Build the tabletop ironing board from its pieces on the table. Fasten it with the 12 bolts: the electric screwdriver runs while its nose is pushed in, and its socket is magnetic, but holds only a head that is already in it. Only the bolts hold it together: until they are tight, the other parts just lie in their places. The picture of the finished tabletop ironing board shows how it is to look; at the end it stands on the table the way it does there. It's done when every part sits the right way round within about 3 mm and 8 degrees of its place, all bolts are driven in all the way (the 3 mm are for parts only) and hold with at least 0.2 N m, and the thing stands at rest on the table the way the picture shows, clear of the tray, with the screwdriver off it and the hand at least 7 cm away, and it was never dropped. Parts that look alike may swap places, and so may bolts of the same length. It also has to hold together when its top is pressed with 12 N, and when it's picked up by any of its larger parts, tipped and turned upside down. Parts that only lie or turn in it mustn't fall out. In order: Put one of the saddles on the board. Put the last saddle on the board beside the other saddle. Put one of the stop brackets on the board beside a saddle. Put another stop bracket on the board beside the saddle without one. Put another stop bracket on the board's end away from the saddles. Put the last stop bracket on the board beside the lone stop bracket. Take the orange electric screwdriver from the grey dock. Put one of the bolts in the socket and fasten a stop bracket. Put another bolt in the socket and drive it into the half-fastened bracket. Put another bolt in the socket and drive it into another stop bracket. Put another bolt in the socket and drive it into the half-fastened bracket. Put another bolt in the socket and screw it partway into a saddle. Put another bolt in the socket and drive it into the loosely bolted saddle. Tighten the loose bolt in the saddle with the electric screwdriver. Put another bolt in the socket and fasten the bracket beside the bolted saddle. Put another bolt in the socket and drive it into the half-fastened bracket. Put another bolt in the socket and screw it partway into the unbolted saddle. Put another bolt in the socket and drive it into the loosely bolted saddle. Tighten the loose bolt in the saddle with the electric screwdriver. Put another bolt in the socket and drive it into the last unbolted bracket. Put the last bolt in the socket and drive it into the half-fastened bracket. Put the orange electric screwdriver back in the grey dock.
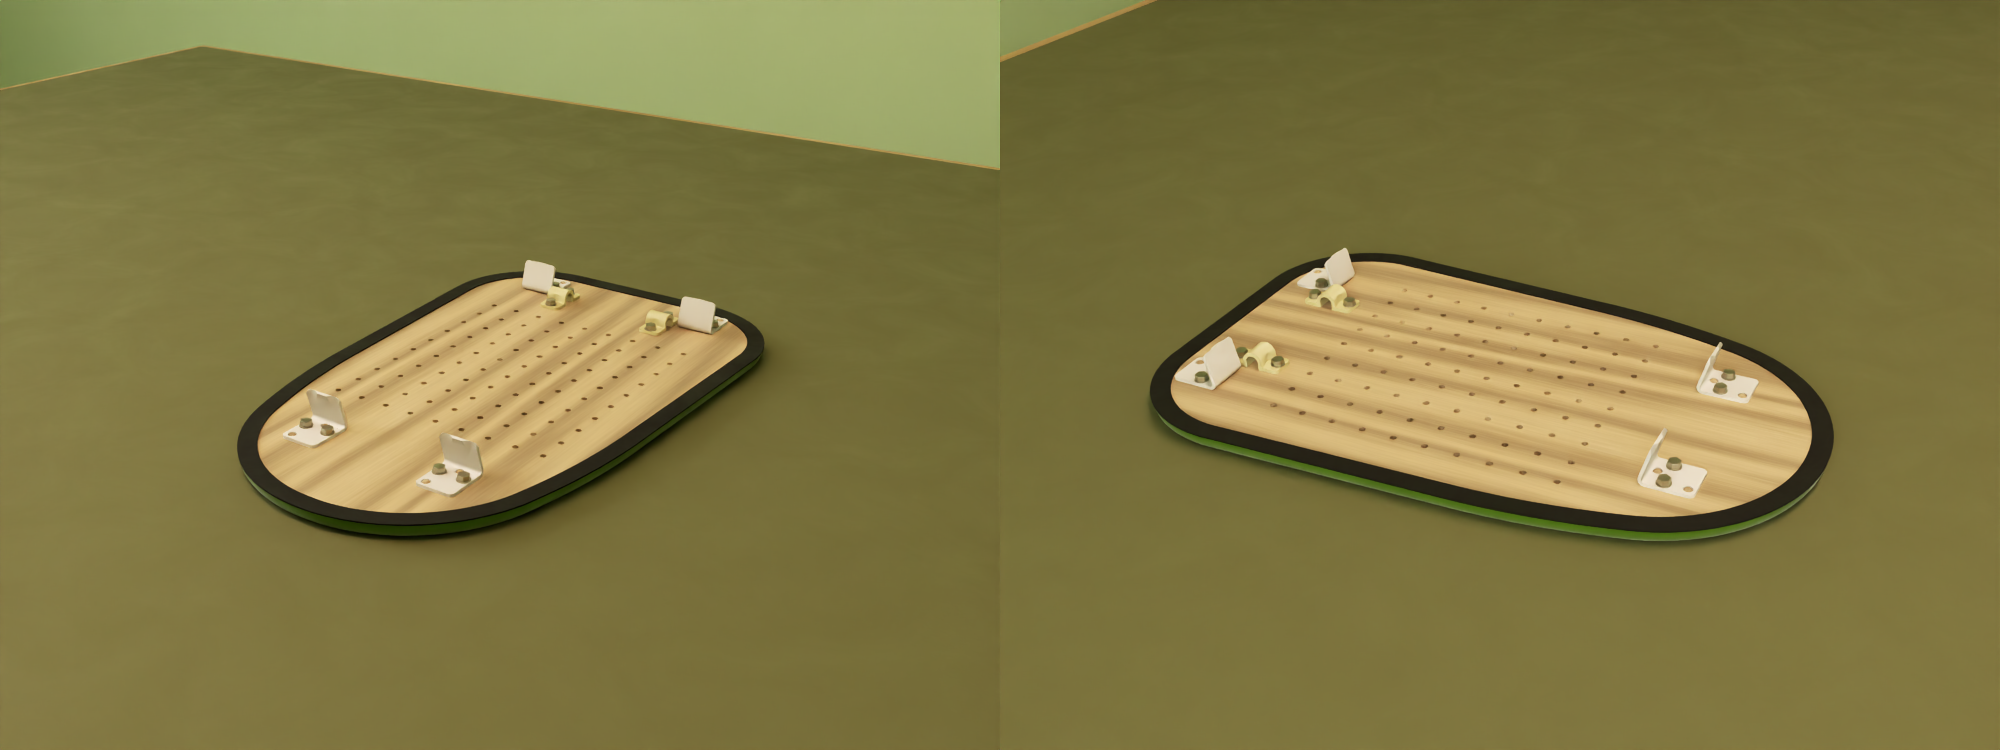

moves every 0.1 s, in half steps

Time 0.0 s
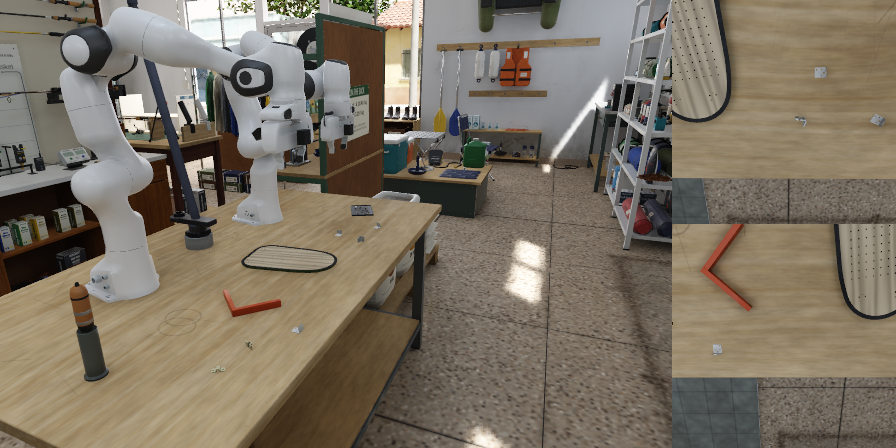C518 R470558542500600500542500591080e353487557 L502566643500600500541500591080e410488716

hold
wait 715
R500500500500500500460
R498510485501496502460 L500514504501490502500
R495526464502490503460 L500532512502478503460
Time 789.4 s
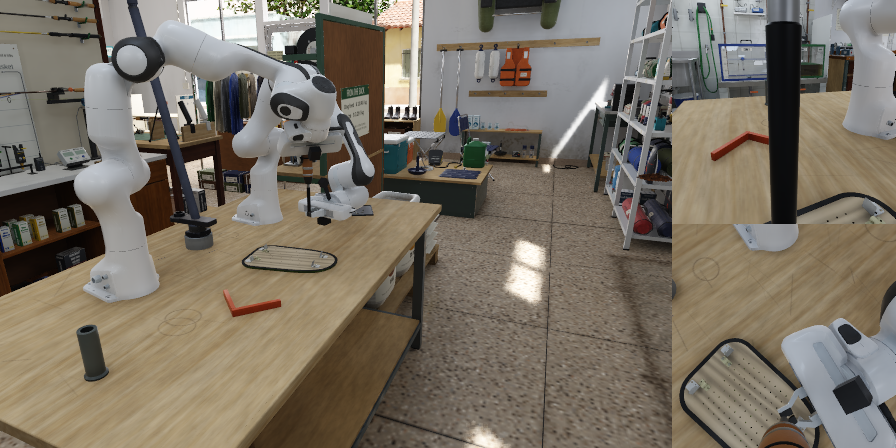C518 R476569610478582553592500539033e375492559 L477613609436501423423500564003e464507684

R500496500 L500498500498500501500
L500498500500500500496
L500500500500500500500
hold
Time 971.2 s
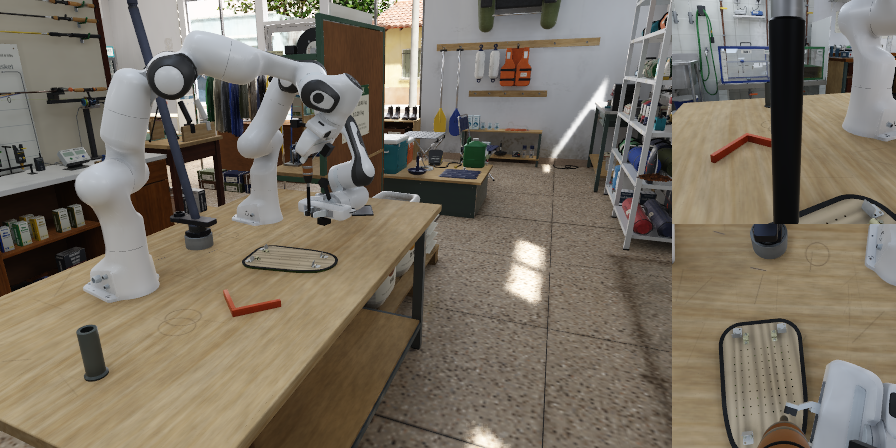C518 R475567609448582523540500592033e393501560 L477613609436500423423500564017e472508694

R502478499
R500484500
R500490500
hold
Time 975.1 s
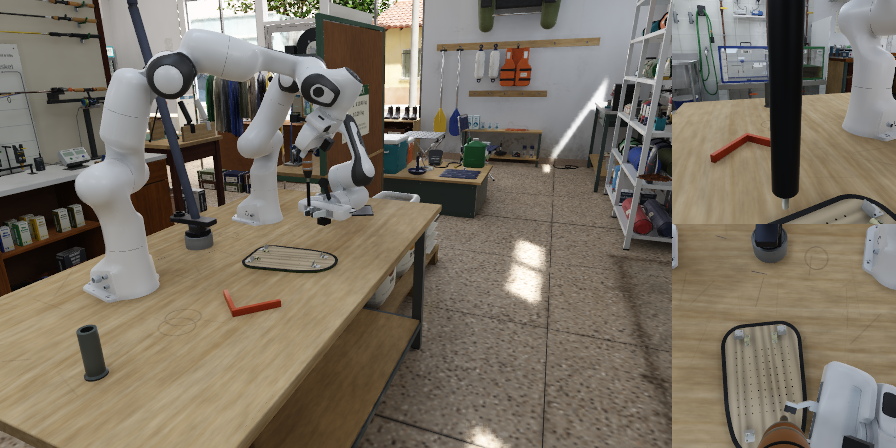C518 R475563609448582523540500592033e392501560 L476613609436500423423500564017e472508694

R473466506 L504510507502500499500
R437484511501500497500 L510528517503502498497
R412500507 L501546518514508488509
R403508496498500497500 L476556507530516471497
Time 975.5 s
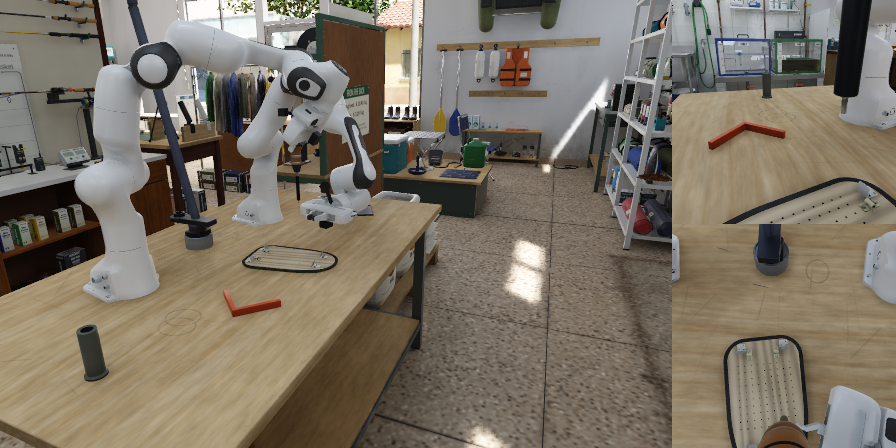C518 R466559611449583523540499592033e381494561 L478617611435503424424499565014e474510693

R402512483498502497500 L455558494540522461500
R404512477 L448558491542524457500
R408514472499500498500 L449560492540524454500
R410520471 L449558492538524450497
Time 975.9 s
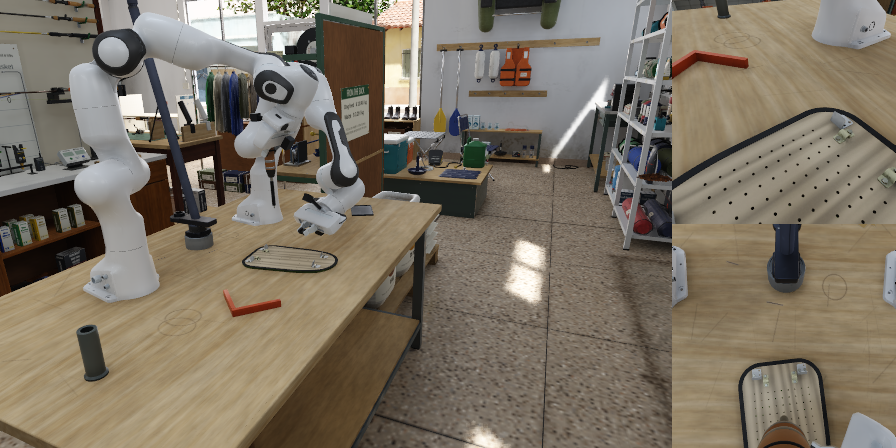C518 R443563607451584523541499591033e359488563 L468631610431545444437500577011e464506686

R419534473497500499500 L457558493532520456500
R431550477 L468554493522516466497
R452564484 L483548498512508481500
R469572490 L492536498
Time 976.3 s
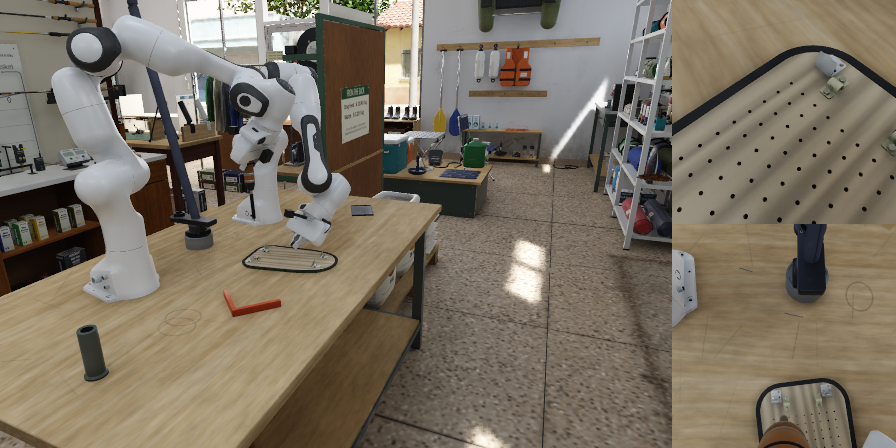C518 R428573602451584523541499591033e345487564 L461643609439569461446500584000e459507679

R485576495 L500526500502500496500
R495578499 L500516500
R500576500 L500510500
R502570499 L500506500
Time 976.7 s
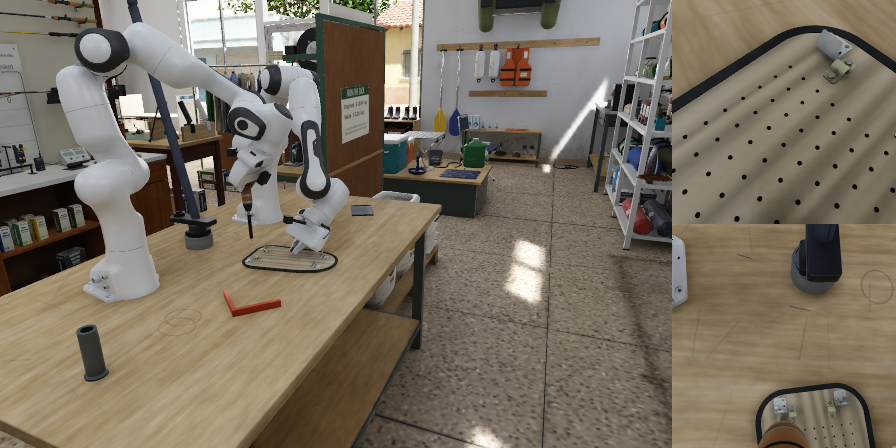C518 R426590601451584522541500591033e351487564 L461647609440570462446500584000e461509677

R502556499 L499504498
R500538500 L499504498
R500520500 L499504498
R500508500 L500504500
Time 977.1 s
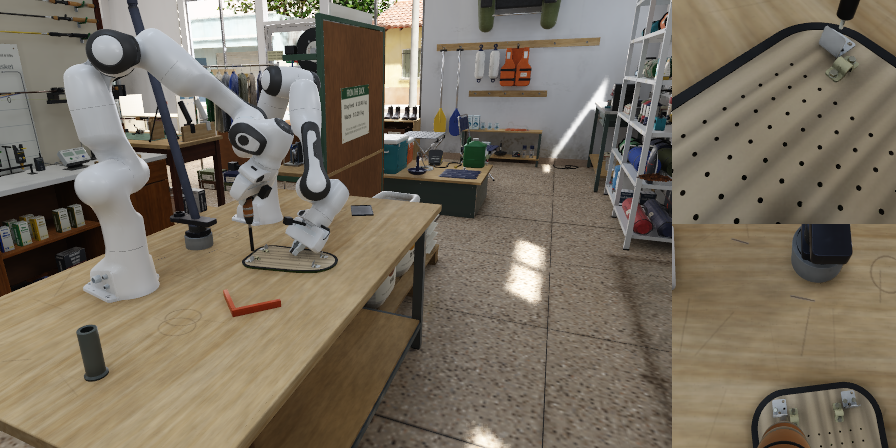C518 R426600601451584522541500591033e357488563 L461648609440570462446500584000e461510677

L500504500
L500504500
L500504500
hold
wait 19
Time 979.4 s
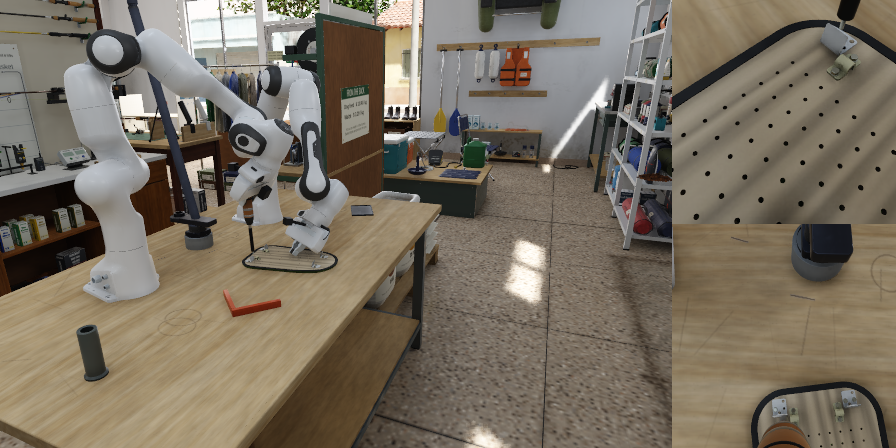C518 R426600601451584522541500591033e357488563 L461648609441571461446500584000e461510676

R495500503
R485502506 L500506500
R485508506
R490512503 L500508500
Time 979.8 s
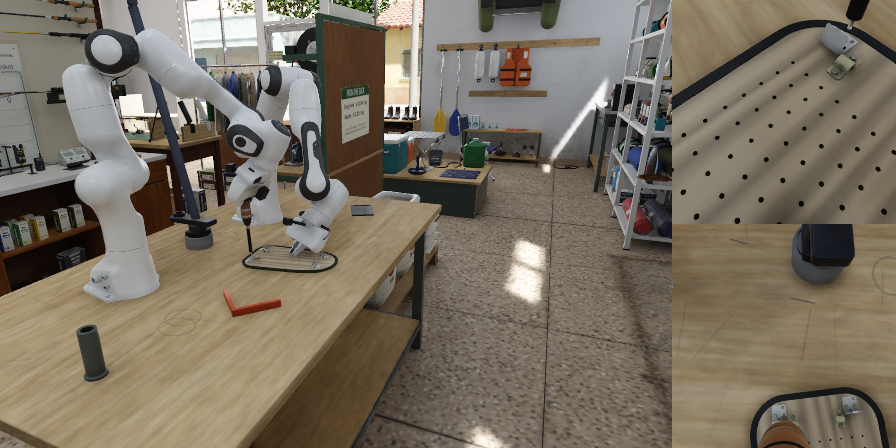C518 R424601602451584522541500591033e355487564 L461648609441571461446501584000e461510676

R494516501
R498516501 L498510501
R503514501
R504508500
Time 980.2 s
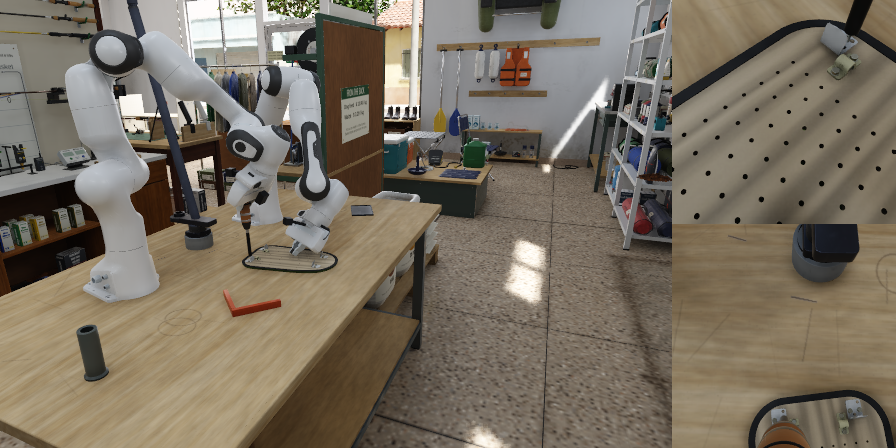C518 R424605603451584522541500591033e358488564 L461648609441571461446501584000e461510676

R503504498
L498510501
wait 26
R500500500
R500502500
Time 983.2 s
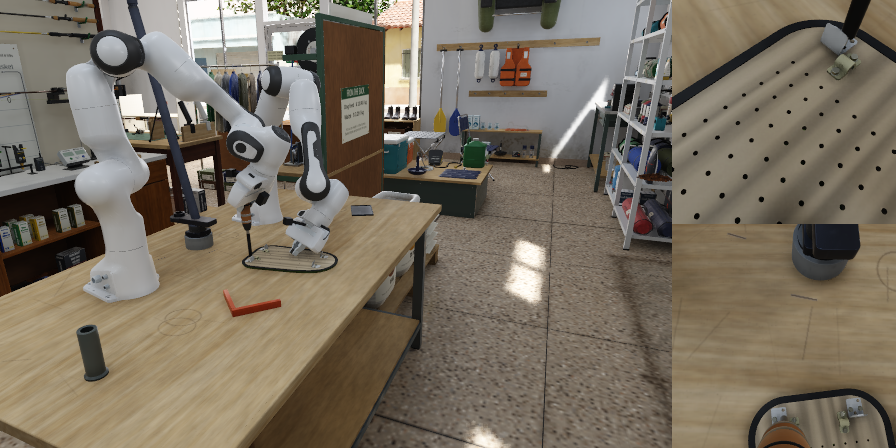C518 R424605602451584522541500591033e358488564 L461648609441570461446501584000e461510676

hold
R501502502
R501504502
R500504500
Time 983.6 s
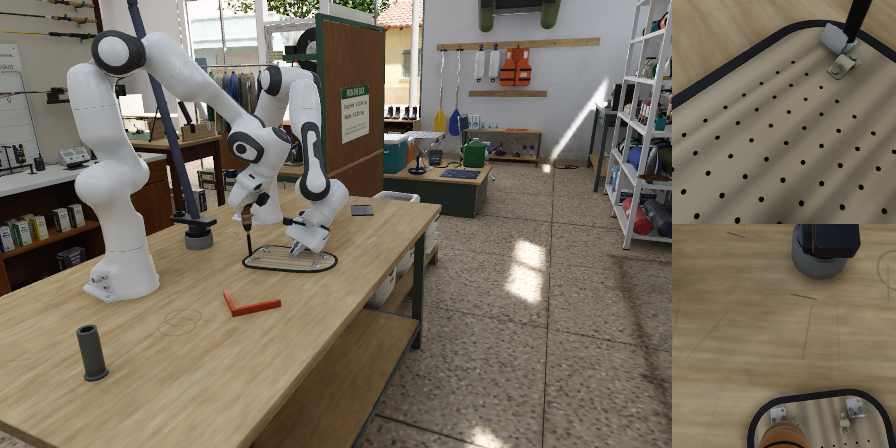C518 R424606603451584522541500591033e359488564 L461648609441570461446501584000e461510676

R500502500502500499500
hold
R502500499
hold
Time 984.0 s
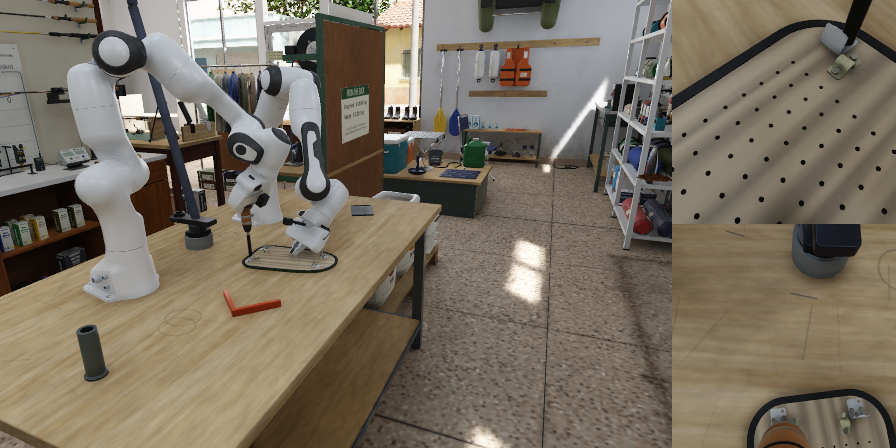C518 R424606603451584522541500591033e359488564 L461648609441570461446501584000e461510676

hold
hold
hold
hold
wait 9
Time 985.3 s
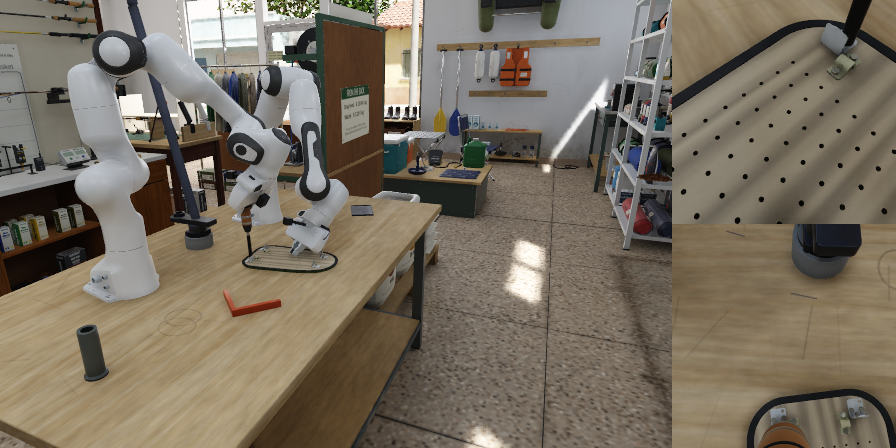C518 R424607602451584522541499591033e360488564 L461648609441570461446501584000e461510676

R500498500501500497500
hold
hold
hold
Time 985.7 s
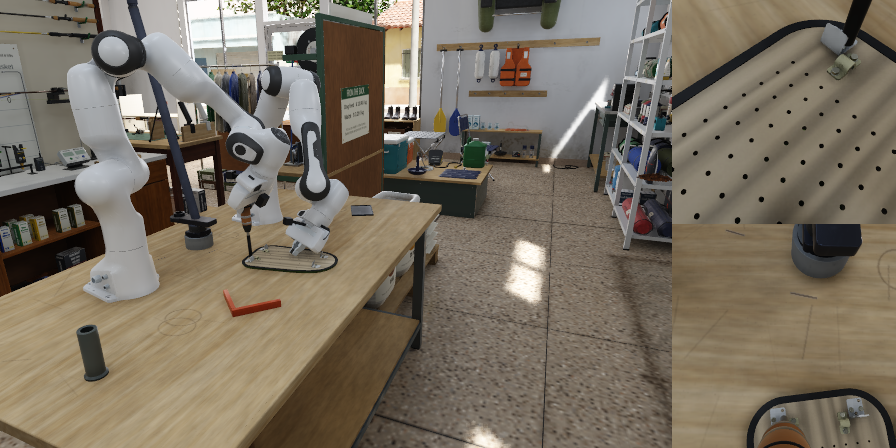C518 R424606602452585523541499591033e359488564 L461648609441570461446501584000e461510676

hold
hold
hold
hold
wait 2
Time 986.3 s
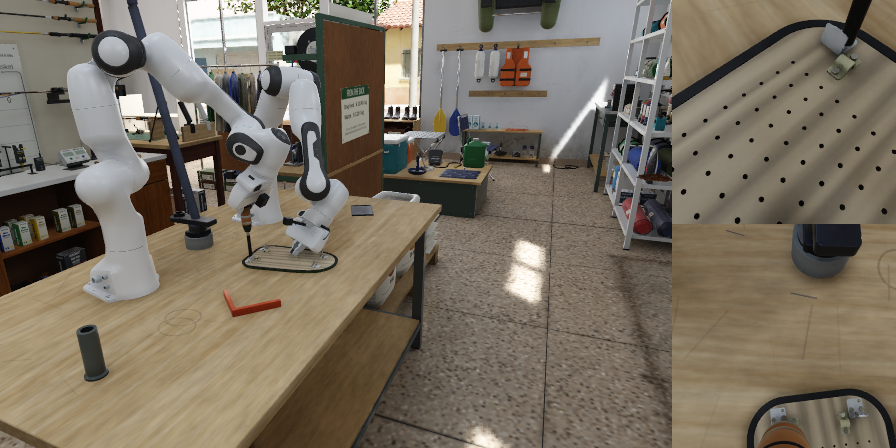C518 R424606602451584522541499591033e359488564 L461648609441570461446501584000e461510676

hold
hold
hold
R500500500
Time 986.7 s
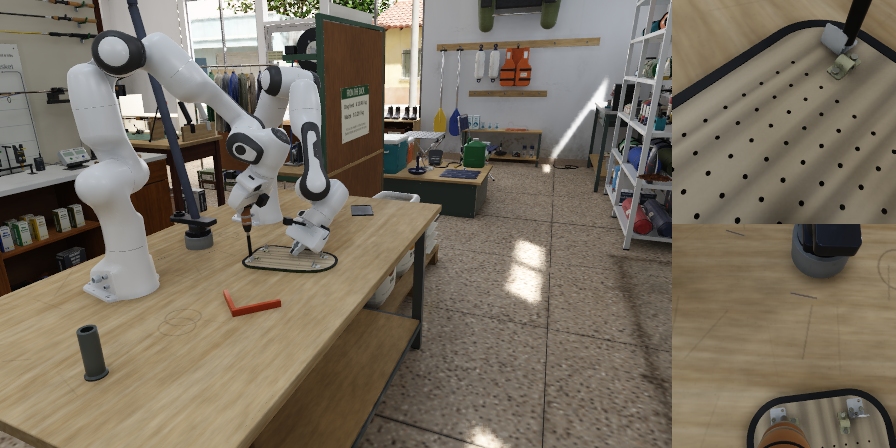C518 R424606602451584523541499591033e359488564 L461648609441570461446501584000e461510676

R500502500
R500504500
R500504500
R501504502
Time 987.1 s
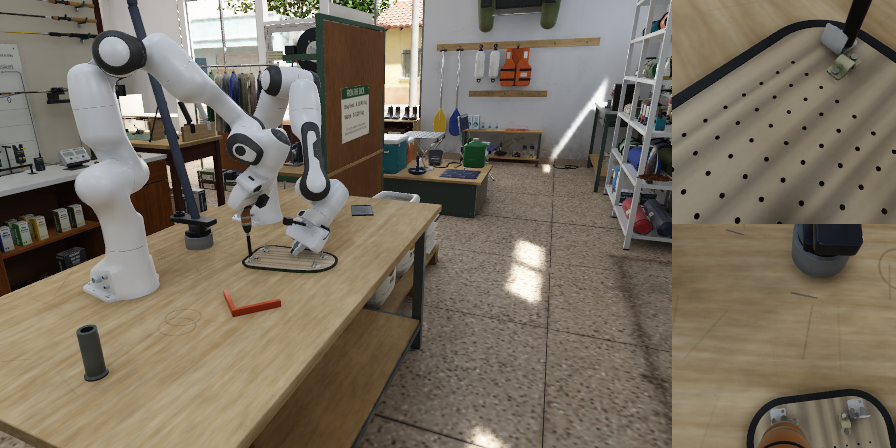C518 R424607602451584522541499591033e359488564 L461648609441570461446501584000e461510676

R501506502
R501506502
R500506500
R500506500
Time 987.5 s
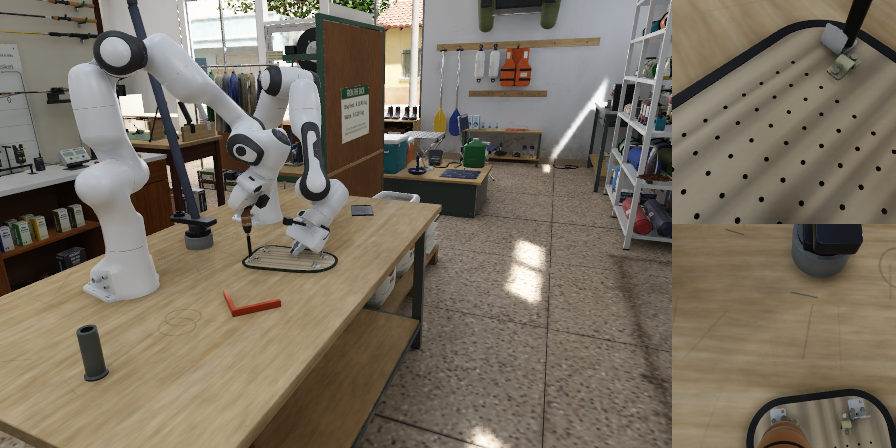C518 R424607603451584522541500591033e360488564 L461648609441570461446501584000e461510676

R497506499
R499506498
hold
R502506499
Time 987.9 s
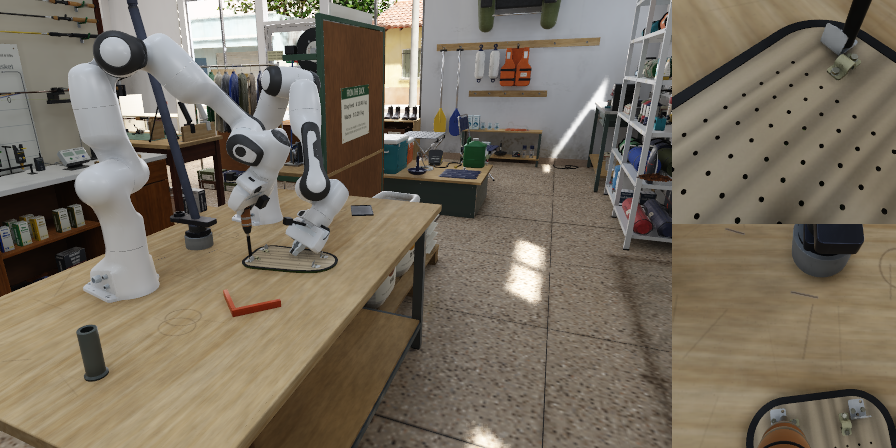C518 R424608602451584523541499591033e360488564 L461648609441570461446501584000e461510676

hold
R501506502
hold
R499506503
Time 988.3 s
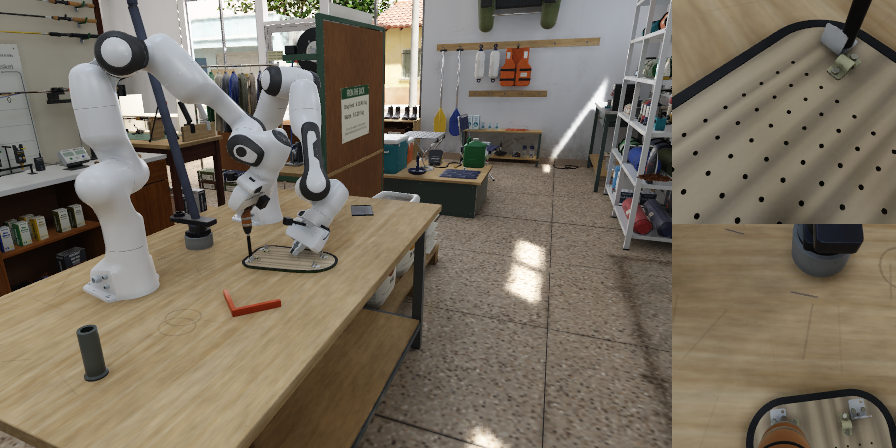C518 R424608602451584522541500591033e361488564 L461648609441570461446501584000e461510676

R498506501
hold
R499506498
hold
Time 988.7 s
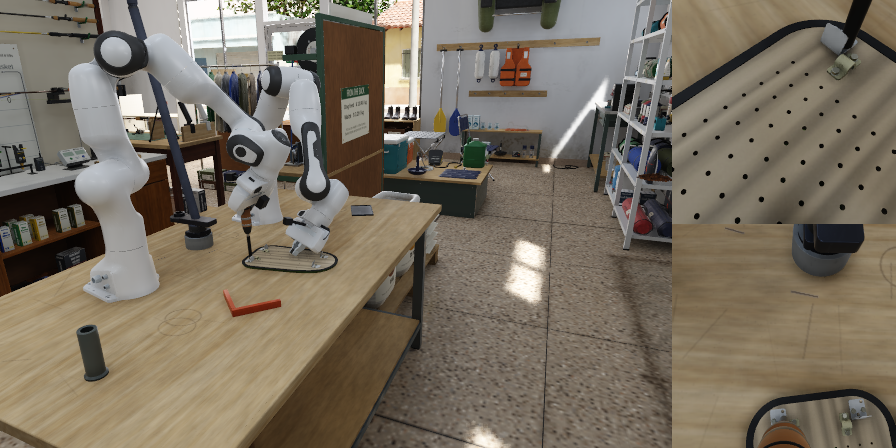C518 R424608602451584522541499591033e360488564 L461648609441570461446501584000e461510676

R500506500
hold
R500506500
hold
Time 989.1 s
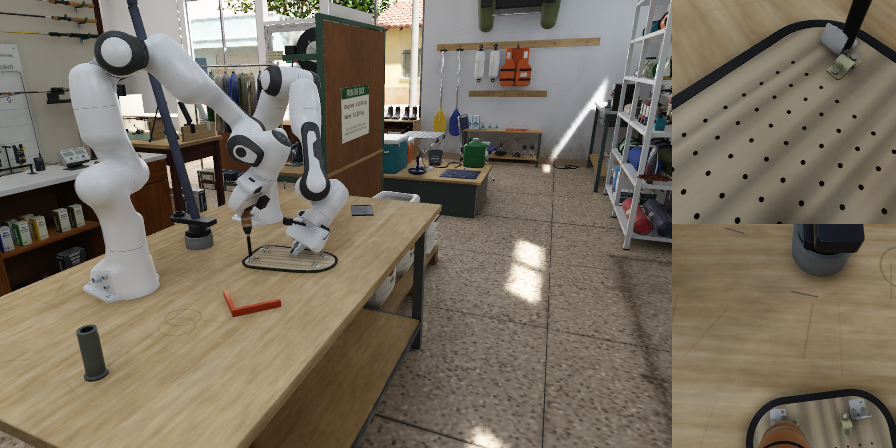C518 R424608602451584522541499591033e361488564 L461648609441570461446501584000e461510676

R500506500
hold
R500506500
hold
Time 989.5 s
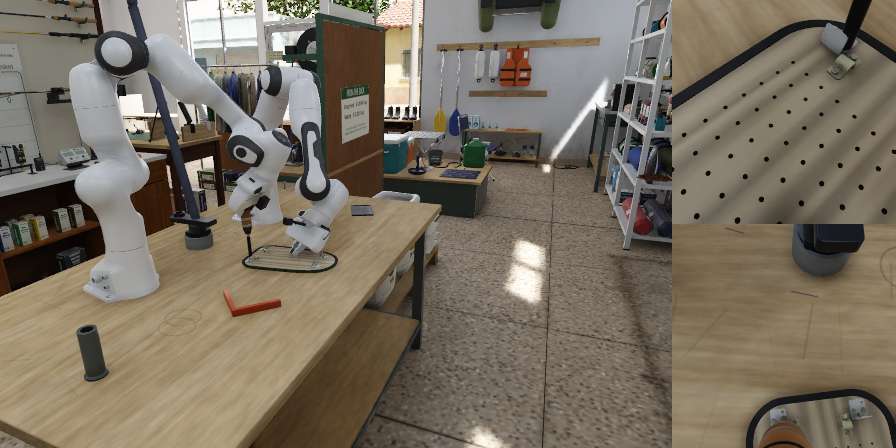C518 R424608602451584522541499591033e361488564 L461648609441570461446501584000e461510676

hold
R500506500
hold
hold
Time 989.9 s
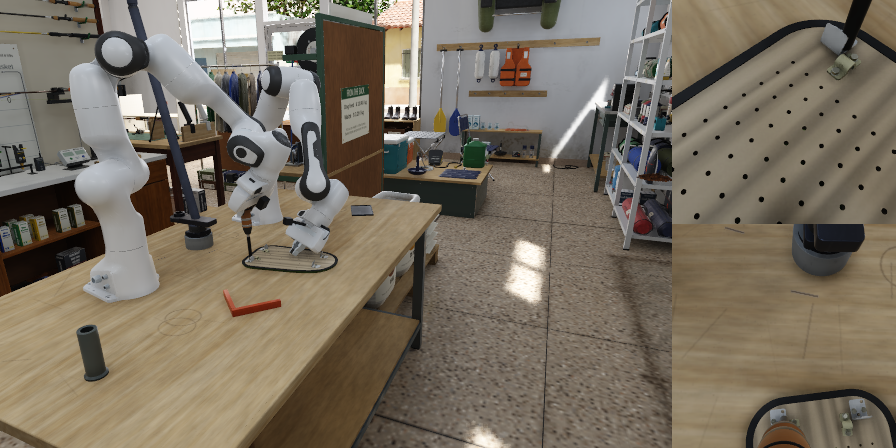C518 R424608602451584522541499591033e361488564 L461648609441570461446501584000e461510676

R500506500
hold
hold
hold
